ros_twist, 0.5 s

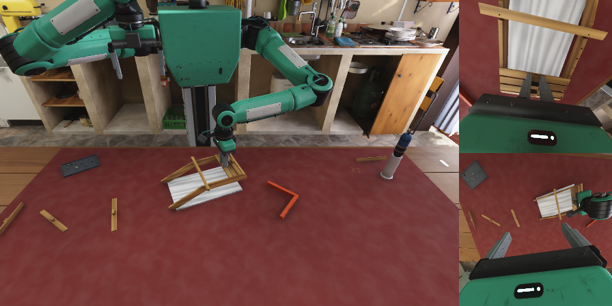R 443 -234 463, 0 0 -100, 0 100 0, 110. L 466 6 97, 0 -1 -100, -99 -16 0, 17. Base. Camera 1194 -165 700, -77 21 -60, 25 97 1

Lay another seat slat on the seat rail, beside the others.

right_twist: {linear: {x: 0.000, y: 0.000, z: 0.000}, angular: {x: 0.00, y: 0.00, z: 0.00}}
right_gripper: {position: 0.110}
left_twist: {linear: {x: -0.001, y: 0.001, z: 0.016}, angular: {x: 0.00, y: 0.01, z: 0.00}}
left_gripper: {position: 0.032}
cmd_vel: {linear: {x: 0.000, y: 0.000}, angular: {z: 0.000}}
